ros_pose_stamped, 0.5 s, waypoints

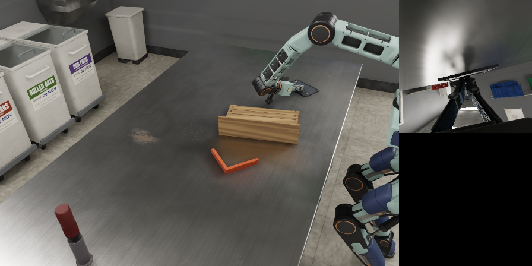R 492 -251 26, -38 -84 -39, 91 -41 0, 6. Base. Camera 193 1237 859, 41 -70 -59, -88 -46 -6
pose: {position: {x: 0.4925, y: -0.2514, z: 0.0256}, orientation: {x: 0.698, y: 0.455, z: -0.465, w: 0.300}}
gripper: {position: 0.0058}
base: {forward: 0.0000, left: 0.0000, turn_left: 0.000}

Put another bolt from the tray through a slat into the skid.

pose: {position: {x: 0.4621, y: -0.1304, z: 0.0595}, orientation: {x: 0.802, y: 0.523, z: -0.245, w: 0.151}}
gripper: {position: 0.0000}
base: {forward: 0.0000, left: -0.0001, turn_left: 0.000}
